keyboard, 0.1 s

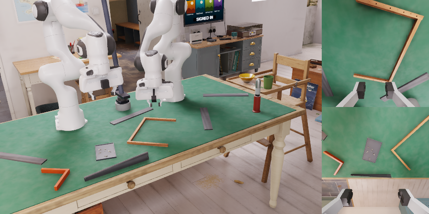R -293 496 1388, 0 100 0, 86 0 51, 80. L -64 636 1587, 1 100 0, -100 1 1, 34. Camera 797, -2 38 92, 100 5 0

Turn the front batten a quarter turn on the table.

L> a17 f14 w2 e2
